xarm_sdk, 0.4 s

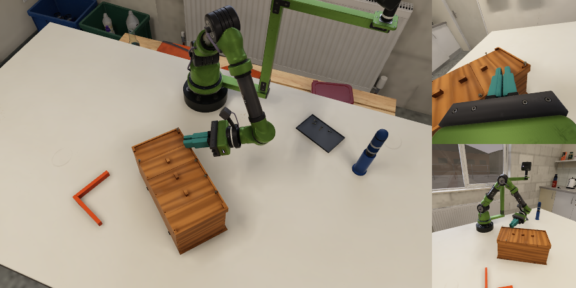R 333 84 171, 30 -92 -26, -95 -32 0, 6. Camera 871 370 1014, -54 -20 -82, -36 93 1
arm.set_servo_cartesian([333.3, 83.9, 170.7, -180.0, -75.0, -71.6])
arm.set_gripper_position(55)

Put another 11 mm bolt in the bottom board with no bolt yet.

arm.set_servo_cartesian([333.5, 82.8, 169.3, -180.1, -75.0, -71.6])
arm.set_gripper_position(0)
